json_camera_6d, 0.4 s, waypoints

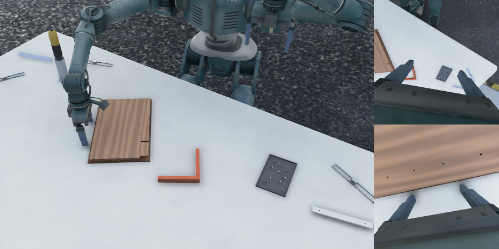R -354 21 1307, 0 72 69, 5 69 -72, 110. L 245 -249 1132, -1 73 68, 96 21 -21, 110. Base. Camera 1692, 1 -73 -68
{"right": {"position": [-0.354, 0.021, 1.307], "rotation": [0.999, -0.033, 0.040, 0.052, 0.689, -0.723], "gripper": 0.110}, "left": {"position": [0.245, -0.249, 1.132], "rotation": [0.292, -0.649, 0.703, 0.956, 0.206, -0.207], "gripper": 0.110}, "base": [0.000, 0.000, 0.000]}

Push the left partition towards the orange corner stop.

{"right": {"position": [-0.347, 0.022, 1.309], "rotation": [0.999, -0.032, 0.040, 0.051, 0.689, -0.723], "gripper": 0.110}, "left": {"position": [0.245, -0.249, 1.132], "rotation": [0.292, -0.649, 0.703, 0.956, 0.206, -0.207], "gripper": 0.110}, "base": [0.000, 0.000, 0.000]}
